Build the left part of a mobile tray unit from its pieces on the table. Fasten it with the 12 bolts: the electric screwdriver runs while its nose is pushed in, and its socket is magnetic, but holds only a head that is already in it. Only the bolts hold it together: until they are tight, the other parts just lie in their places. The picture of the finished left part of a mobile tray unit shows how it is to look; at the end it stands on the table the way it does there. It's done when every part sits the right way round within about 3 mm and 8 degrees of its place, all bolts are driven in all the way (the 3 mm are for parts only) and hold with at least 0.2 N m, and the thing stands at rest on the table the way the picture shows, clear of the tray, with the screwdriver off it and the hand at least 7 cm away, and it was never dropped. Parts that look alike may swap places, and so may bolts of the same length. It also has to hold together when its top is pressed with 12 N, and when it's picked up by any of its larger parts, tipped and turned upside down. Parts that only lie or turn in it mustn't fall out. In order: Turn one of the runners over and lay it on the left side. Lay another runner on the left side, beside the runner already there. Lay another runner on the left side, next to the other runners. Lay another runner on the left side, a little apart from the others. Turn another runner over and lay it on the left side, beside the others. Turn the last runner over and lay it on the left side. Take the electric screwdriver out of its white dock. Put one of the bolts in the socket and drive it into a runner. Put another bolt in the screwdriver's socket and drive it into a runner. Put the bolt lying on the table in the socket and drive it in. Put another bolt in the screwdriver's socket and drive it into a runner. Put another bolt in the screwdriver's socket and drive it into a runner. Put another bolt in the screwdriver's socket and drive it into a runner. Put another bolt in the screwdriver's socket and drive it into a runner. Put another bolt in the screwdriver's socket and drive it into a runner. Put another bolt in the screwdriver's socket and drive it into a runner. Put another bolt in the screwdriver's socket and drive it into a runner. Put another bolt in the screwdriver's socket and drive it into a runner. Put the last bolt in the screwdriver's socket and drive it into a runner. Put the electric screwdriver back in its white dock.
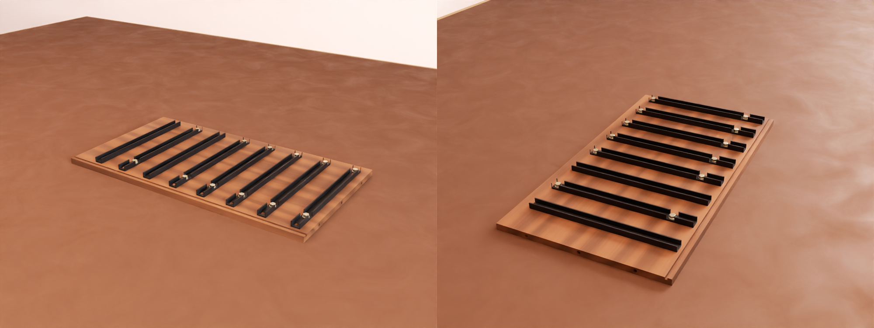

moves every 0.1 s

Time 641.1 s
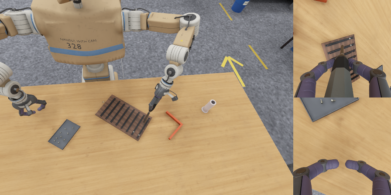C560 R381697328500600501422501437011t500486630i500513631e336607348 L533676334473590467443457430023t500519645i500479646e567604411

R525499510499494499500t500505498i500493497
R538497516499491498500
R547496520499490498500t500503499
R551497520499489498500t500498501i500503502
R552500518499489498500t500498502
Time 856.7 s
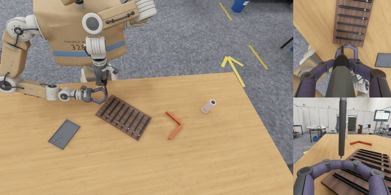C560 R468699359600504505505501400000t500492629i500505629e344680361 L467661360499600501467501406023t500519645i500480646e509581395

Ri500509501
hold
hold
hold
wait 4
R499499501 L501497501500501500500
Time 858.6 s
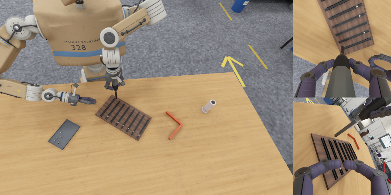C560 R453698347595531504527421445004t500489630i500510630e333663352 L481673360500600502423502436023t500519645i500480646e519583396

R486495483462486513500 L509511501500510500500
R485496484462485513500 L507511500499510500500
R485496485463485512500e497477489 L507510500499509500500
R486495485463484512500 L506508501500508500500
R486495484464482513500 L504504501500505500500
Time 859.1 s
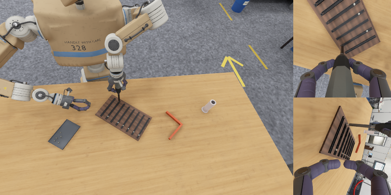C560 R445697338587550501549415516005t500489630i500510631e330651347 L485679359501600502414502449023t500519645i500480646e521586394

R485495483465479513500 L502500501500502500500
R485496483467477513500
R486496483468476514500
R488497484469476514500
R488498484470475513500
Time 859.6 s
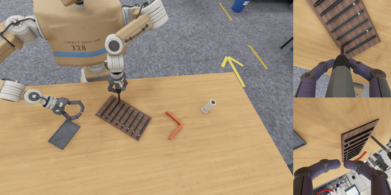C560 R437696328574567499542454578005t500489630i500510631e332642342 L485679359501600502414502449023t500519645i500480646e521586394

R487500484470473514500
R486502485472472514500e511483490
R486503485472470514500
R486503485473470514500
R486504485474469515500
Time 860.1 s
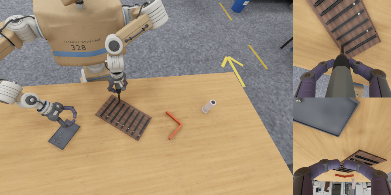C560 R430699319559581496498506600005t500489630i500510631e337634338 L485679359501600502414502449023t500519645i500480646e521586394

R486505484475469515500
R487504484478468514500
R487504483481466515500
R487503484483465515500
R486504484483464515500e521484491
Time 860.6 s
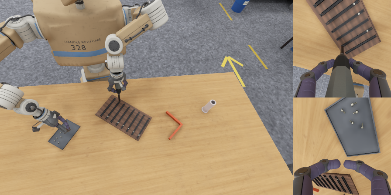C560 R422702309541591495438532572005t500489630i500510631e345628334 L485679359501600502414502449023t500519645i500480646e521586394

R486504485483464515500 Le499500500
R485503484483463515500e520485493
R485505486487463516500 Le499504501
R487500484490462515500e526485493
R486506485492462516500
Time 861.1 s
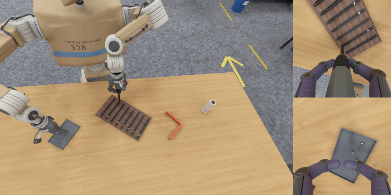C560 R414705300521598493403521507005t500489630i500510631e355621331 L485679359501600502414502449023t500519645i500480646e521586394

R488502484492462515500
R488506487493466514500
R490507490494472511500
R494512494496482508500
R497515497498490504500
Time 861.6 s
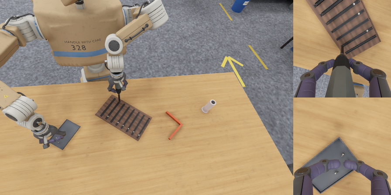C560 R409710293506599489409501459005t500489630i500510631e365618330 L485679359501600502414502449023t500519645i500480646e521585394

R500516500499496502500
R501514501
R501508502
hold
hold
hold
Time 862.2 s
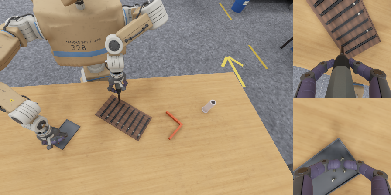C560 R409715293505599489410500457005t500489630i500510631e366622329 L485679359501600502414502449023t500519645i500480646e521586394

hold
hold
hold
hold
hold
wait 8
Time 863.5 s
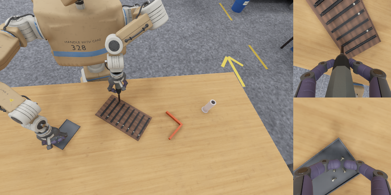C560 R409715293505599489410500457005t500489630i500510631e366622329 L485679359501600502414502449023t500519645i500480646e521586394

hold
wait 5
L501499502
L501502504
L501503504
L501502503
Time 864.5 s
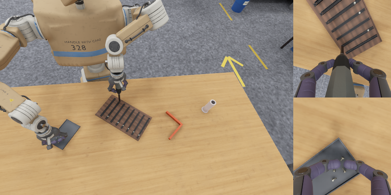C560 R409715293505599489410500457005t500489630i500510631e366622329 L485680360501600502414502449023t500519645i500480646e521586394

L501500502
L501500502
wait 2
L500499502t500478491
L500500502
hold
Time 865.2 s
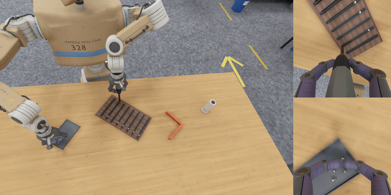C560 R409715293505599489410500457005t500489630i500510631e366622329 L485681360501600502414502449023t500519645i500480646e522587394

L501500501
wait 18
Lt500478490
hold
hold
hold
L501499502
L501498502
L500497502
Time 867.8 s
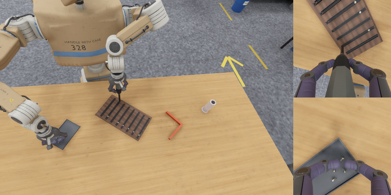C560 R409715293505599489410500457005t500489630i500510631e366622329 L485681360501600502414502449023t500519645i500480646e522587394

L500497501
L499497501
L499498501
L499499501
L500500501
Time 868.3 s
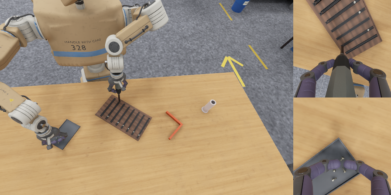C560 R409715293505599489410500457005t500489630i500510631e366622329 L485681360501600502414502449023t500519645i500480646e521587394

L501500502
L501500502
hold
Li500534483
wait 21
L500498502
L501497502
hold
L501498501
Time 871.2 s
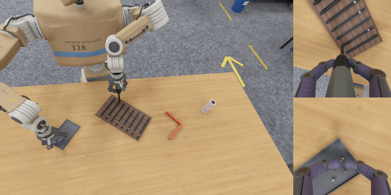C560 R409715293505599489410500457005t500489630i500510631e366622329 L485681360501600502414502449023t500519645i500480646e521586394

hold
L501499501
L501500501
hold
L501500501
L500501501
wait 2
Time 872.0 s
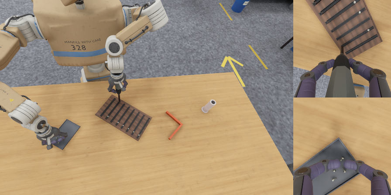C560 R409715293505599489410500457005t500489630i500510631e366622329 L485681360501600502414502449023t500519645i500480646e521587393

L501500501
hold
hold
hold
hold
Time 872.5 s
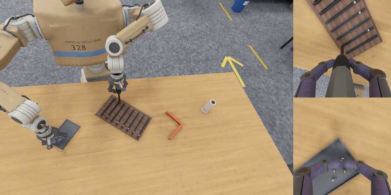C560 R409715293505599489410500457005t500489630i500510631e366622329 L485681360501600502414502449023t500519645i500480646e521587393

hold
hold
hold
hold
hold
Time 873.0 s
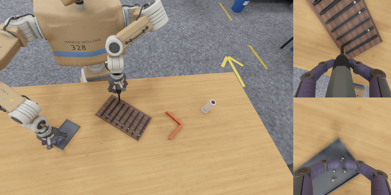C560 R409715293505599489410500457005t500489630i500510631e366622329 L485681360501600502414502449023t500519645i500480646e521587393

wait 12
L500498502
L500497502
hold
L501498501
hold
L501499501
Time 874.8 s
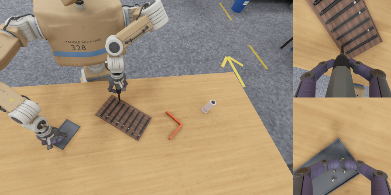C560 R409715293505599489410500457005t500489630i500510631e366622329 L485681360501600502414502449023t500519645i500480646e521587394

L501500501
hold
L500499501
L500499501
hold
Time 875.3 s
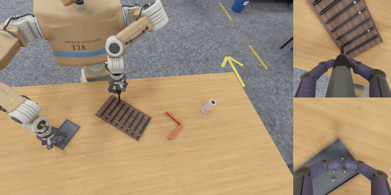C560 R409715293505599489410500457005t500489630i500510631e366622329 L485682360501600502414502449023t500519645i500480646e521587393

hold
hold
L500498502
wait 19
L501500501
L501503501
L500505502
L500507502
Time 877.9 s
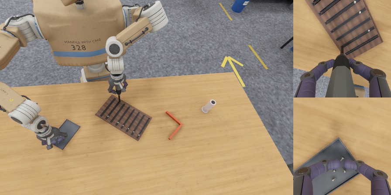C560 R409715293505599489410500457005t500489630i500510631e366622329 L485683360501600502414502449023t500519645i500480646e521588393

L501508502
L501508502
L501509502
L501511502t500478490i500534484
L502511502
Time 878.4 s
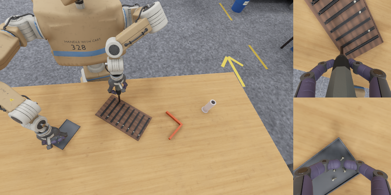C560 R409715293505599489410500457005t500489630i500510631e367622329 L484684359501600502414502449022t500518645i500479645e521589392

L502512502
hold
L502513503
hold
hold
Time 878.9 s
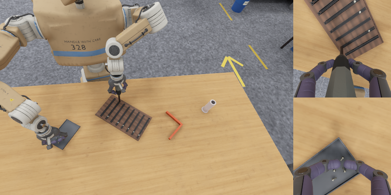C560 R409715293505599489410500457005t500489630i500510631e367622329 L485684359501600502414501449022t500518645i500479645e521589392

L502513503
hold
L502513503
L502514503
hold
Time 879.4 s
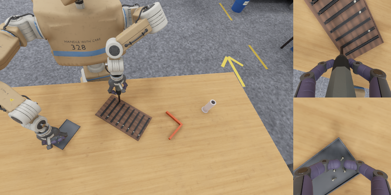C560 R409715293505599489410500457005t500489630i500510631e367622329 L485684359500600502414501449022t500518645i500479645e521589392

hold
hold
hold
hold
hold
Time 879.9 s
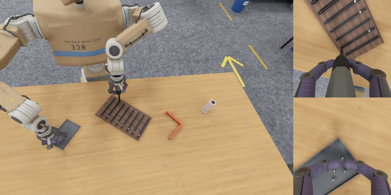C560 R409715293505599489410500457005t500489630i500510631e367622329 L485684359500600502414501449022t500518645i500479645e521589392

L502514503
hold
hold
hold
L501514503500501500500
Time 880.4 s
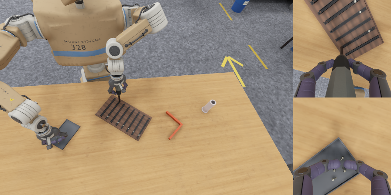C560 R409715293505599489410500457005t500489630i500510631e367622329 L485684359500600502414501449023t500518645i500479645e521589392

hold
hold
hold
hold
hold
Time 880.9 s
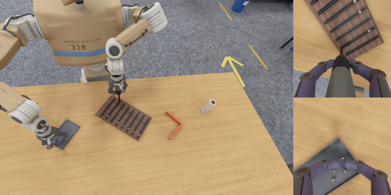C560 R409715293505599489410500457005t500489630i500510631e367622329 L484684359501600502414501449023t500518645i500479645e521589392

hold
hold
hold
hold
hold
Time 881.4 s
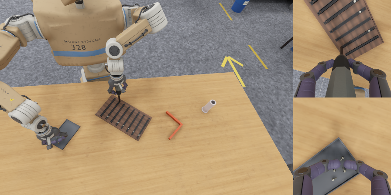C560 R409715293505599489410500457005t500489630i500510631e367622329 L484684359501600502414501449023t500518645i500479645e521589392

hold
hold
hold
hold
hold
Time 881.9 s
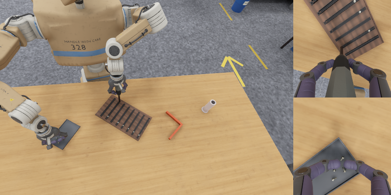C560 R409715293505599489410500457005t500489630i500510631e367622329 L484684359501600502414501449023t500518645i500479645e521589392

hold
hold
hold
hold
hold
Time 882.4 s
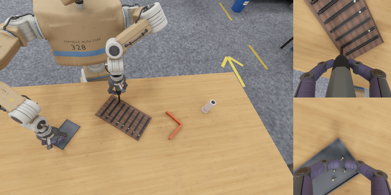C560 R409715293505599489410500457005t500489630i500510631e367622329 L484684359501600502414501449023t500518645i500479645e521589392

hold
hold
hold
hold
hold
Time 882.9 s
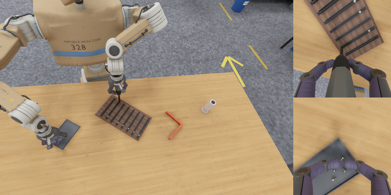C560 R409715293505599489410500457005t500489630i500510631e367622329 L484684359501600502414501449023t500518645i500479645e521589392

hold
hold
hold
hold
hold
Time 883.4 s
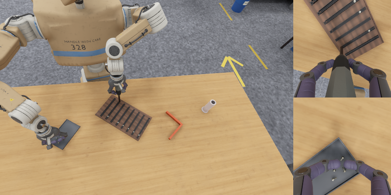C560 R409715293505599489410500457005t500489630i500510631e367622329 L484684359501600502414501449023t500518645i500479645e521589392

hold
hold
hold
hold
hold
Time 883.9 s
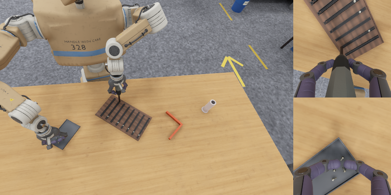C560 R409715293505599489410500457005t500489630i500510631e367622329 L484684359501600502414501449023t500518645i500479645e521589392

hold
hold
hold
L502512503
L502509503
